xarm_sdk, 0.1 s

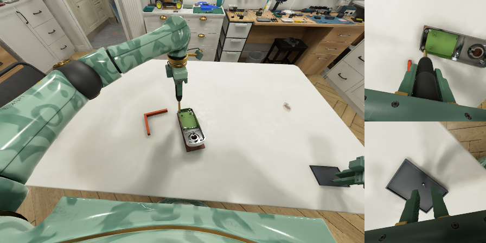R 285 -590 805, -1 1 -100, -79 61 1, 22. L 572 50 951, 1 0 -100, -96 -28 -1, 30. Base. Camera 159 5 1310, 57 4 -82, 7 -100 0
right.set_servo_cartesian([285.4, -590.5, 804.9, 179.6, 0.0, -127.9])
right.set_gripper_position(169)
left.set_servo_cartesian([572.4, 49.7, 950.8, -179.7, 0.0, -73.5])
left.set_gripper_position(235)
base.move(0.0, 0.0, 0.0)

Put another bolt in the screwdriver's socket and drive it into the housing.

right.set_servo_cartesian([285.3, -590.6, 805.0, 179.6, 0.0, -127.9])
left.set_servo_cartesian([572.3, 49.8, 946.2, -179.7, 0.0, -73.5])
left.set_gripper_position(113)
base.move(0.0, -0.1, 0.0)
